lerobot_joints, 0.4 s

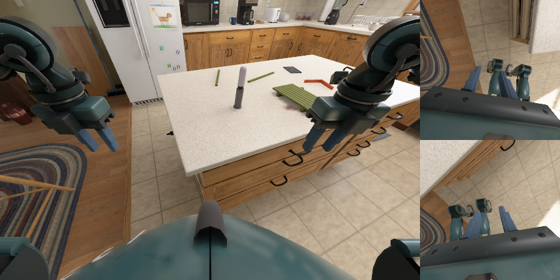R joints 120 67 -100 125 -71 98 58, 345 -265 180, 0 0 -100, 0 -100 0, 40. L joints 120 67 -101 125 -71 97 58, 344 263 180, 0 0 -100, 0 -100 0, 40. Torso joints 263. Base. Head 0 45. Camera 110 0 433, 71 0 -71, 0 -100 0
{"right_j1.pos": 119.5, "right_j2.pos": 67.0, "right_j3.pos": -100.5, "right_j4.pos": 124.8, "right_j5.pos": -70.6, "right_j6.pos": 97.7, "right_j7.pos": 57.8, "right_grip.pos": 36, "left_j1.pos": 120.4, "left_j2.pos": 66.9, "left_j3.pos": -101.2, "left_j4.pos": 125.1, "left_j5.pos": -70.6, "left_j6.pos": 97.1, "left_j7.pos": 58.3, "left_grip.pos": 36, "t1.pos": 263.0, "forward.pos": 0.0, "left.pos": 0.0, "turn_left.pos": 0.0, "pan.pos": 0.1, "tilt.pos": 44.9}

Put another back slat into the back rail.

{"right_j1.pos": 119.5, "right_j2.pos": 67.0, "right_j3.pos": -100.5, "right_j4.pos": 124.8, "right_j5.pos": -70.6, "right_j6.pos": 97.7, "right_j7.pos": 57.8, "right_grip.pos": 36, "left_j1.pos": 120.4, "left_j2.pos": 66.9, "left_j3.pos": -101.2, "left_j4.pos": 125.1, "left_j5.pos": -70.7, "left_j6.pos": 97.1, "left_j7.pos": 58.3, "left_grip.pos": 36, "t1.pos": 263.0, "forward.pos": -8.9, "left.pos": 43.5, "turn_left.pos": -7.0, "pan.pos": -0.1, "tilt.pos": 44.9}
